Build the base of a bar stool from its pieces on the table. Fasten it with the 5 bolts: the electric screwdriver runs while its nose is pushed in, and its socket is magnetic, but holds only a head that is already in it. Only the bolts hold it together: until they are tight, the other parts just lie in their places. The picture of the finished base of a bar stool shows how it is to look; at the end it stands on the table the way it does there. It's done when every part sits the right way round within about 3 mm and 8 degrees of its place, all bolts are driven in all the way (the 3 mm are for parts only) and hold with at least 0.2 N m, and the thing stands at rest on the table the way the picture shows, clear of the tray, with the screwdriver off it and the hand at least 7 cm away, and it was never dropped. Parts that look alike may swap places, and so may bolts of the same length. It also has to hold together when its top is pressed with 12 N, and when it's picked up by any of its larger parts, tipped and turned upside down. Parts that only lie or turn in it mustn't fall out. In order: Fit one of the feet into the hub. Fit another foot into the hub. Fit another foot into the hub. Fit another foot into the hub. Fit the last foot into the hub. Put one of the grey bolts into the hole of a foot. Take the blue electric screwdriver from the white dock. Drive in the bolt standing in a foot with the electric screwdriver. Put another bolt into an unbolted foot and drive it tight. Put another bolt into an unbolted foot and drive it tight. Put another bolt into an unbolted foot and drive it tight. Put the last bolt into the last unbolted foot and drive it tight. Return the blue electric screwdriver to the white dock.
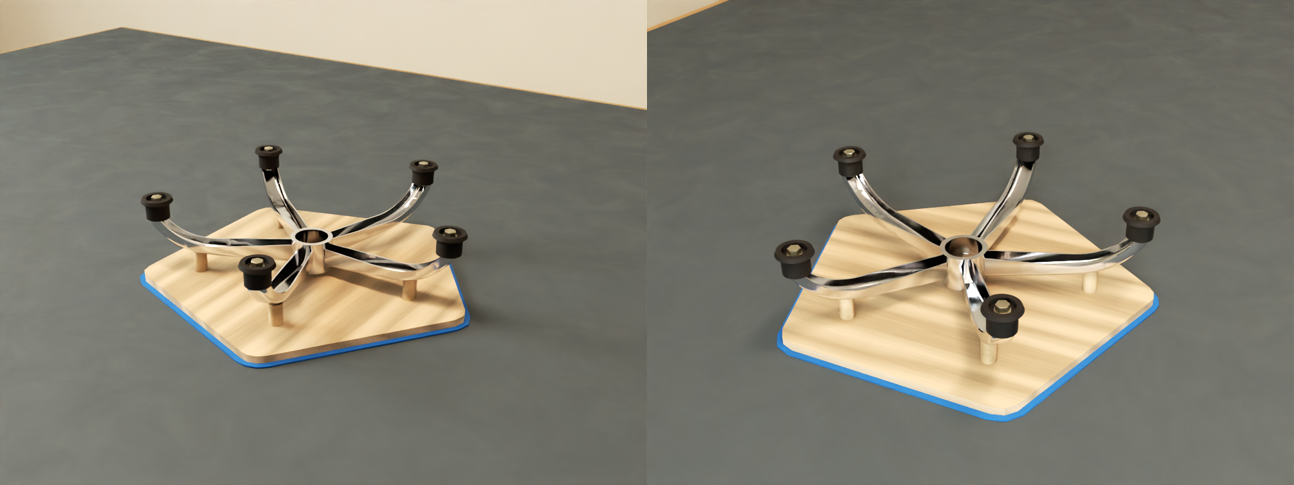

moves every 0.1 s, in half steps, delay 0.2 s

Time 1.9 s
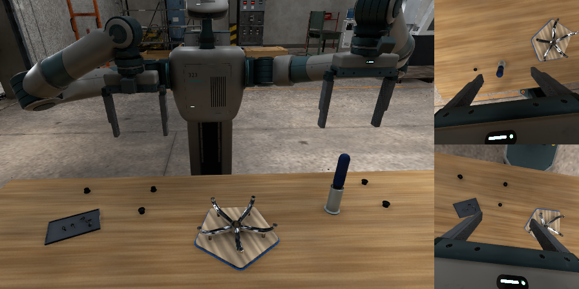C527 R447577415500600500600500502128e373547430 L586566400500600500400500498128e636536457

R498498502 L498498502
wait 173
B499500500
B492500500
B486500500
B486500500
hold
hold
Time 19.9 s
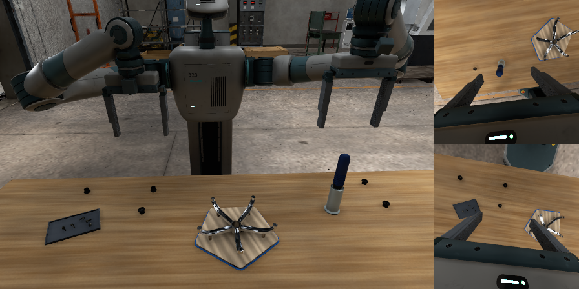C527 R447577418500600500600500502128e372547434 L585566403500600501400500498128e636535462

hold
hold
hold
hold
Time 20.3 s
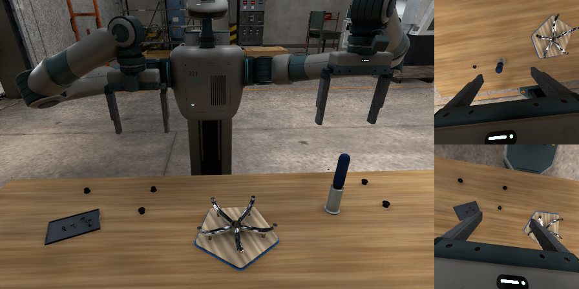C527 R447577419500600500600500502128e373547434 L585566403500600501400500498128e636536462

hold
hold
hold
R500500502
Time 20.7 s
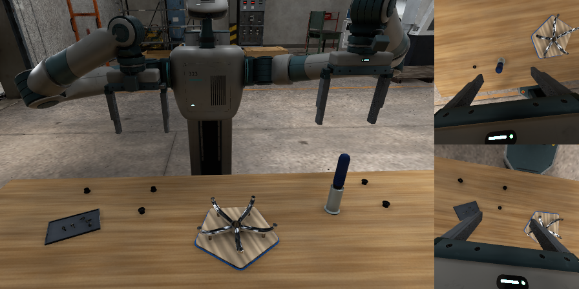C527 R447577420500600500600500502128e373547435 L586566404500600500400500498128e636536462

hold
hold
hold
hold
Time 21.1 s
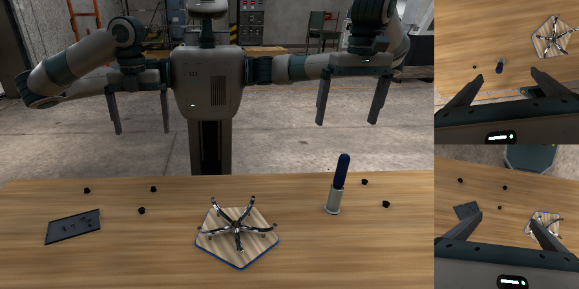C527 R447577420500600500600500502128e373547434 L585566404500600500400500498128e636536462

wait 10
R498498502
R498490502 L498490502
R498474502e502478500 L498474502e498476496
R500454502e502458498 L498454502e498456496
R500438504e500440498 L498436502e498436496
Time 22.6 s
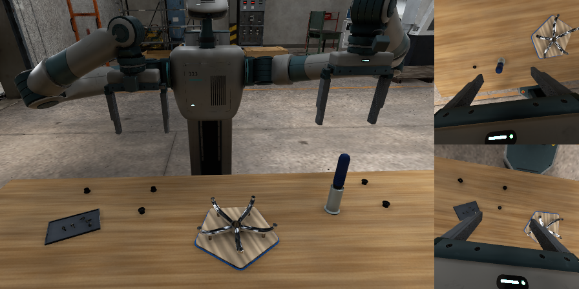C527 R447575419500600500600500502128e373546434 L585564404500600500400500498128e636535462

R500428504e500430498 L498426504e498428496
R498424504e500426498 L500422504e498424496
R498424502e500426498 L500424502e500426496
R498432502e500434498 L500430502e500432494
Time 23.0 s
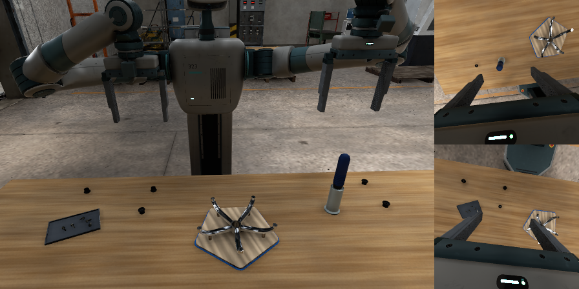C527 R447563420500600500600500502128e373535435 L585552404500600500400500498128e636523462

R498444502 L498444502e500446492
R498464502 L498464502
hold
hold
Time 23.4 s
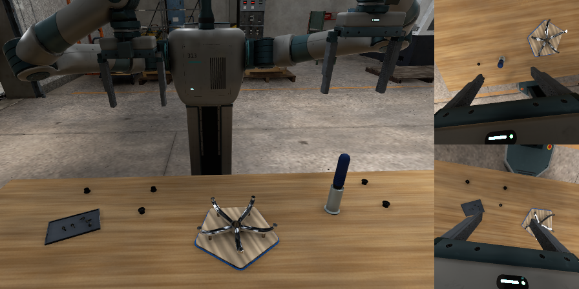C527 R447555420500600500600500502128e372525435 L585544404500600500400500498128e635514462

hold
hold
hold
hold
hold
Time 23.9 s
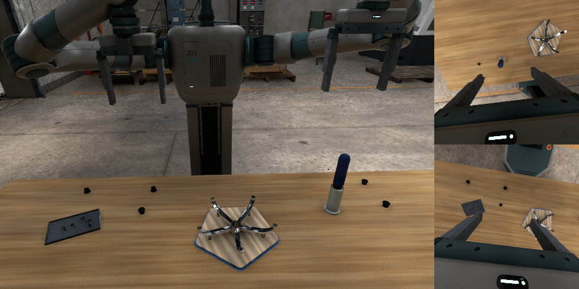C527 R447554420500600500600500502128e372524435 L585543404500600500400500498128e635513462

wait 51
R500500502
R500516502e494502504
R498540502e484500512
R496572500e470496522
R492598498500502500500e464494528
R492616498e468514522
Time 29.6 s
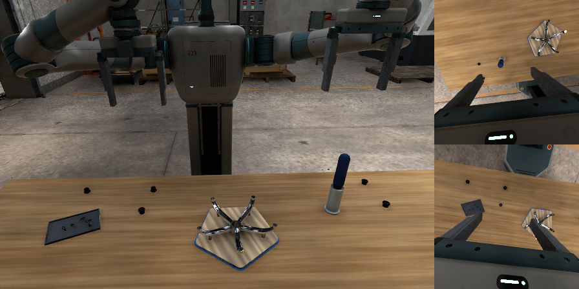C527 R447560419500600500600500502128e370524436 L586543404500600500400500498128e635514462

R492626498
R494628498
R494630498500502498500
R496628500e488574508
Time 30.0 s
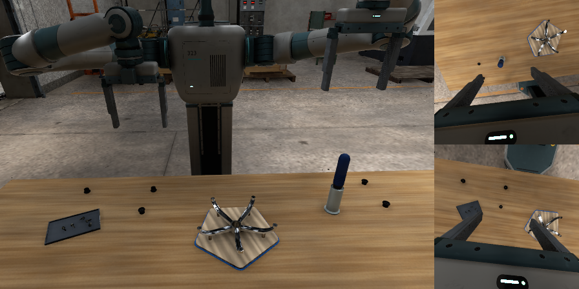C527 R446577419500600500600500501128e366529439 L585543404500600500400500498128e635513462

R496628500
R496630498498502500500
R494630496498504500500
R488624490498514500500
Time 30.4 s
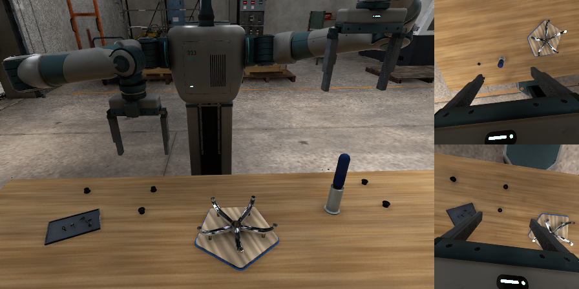C527 R446599418500600501600500500128e364541441 L585543404500600500400500498128e635513462

R480612486498528500460
R474588480498540500460
R472562478498546500460
R474552478498538500460
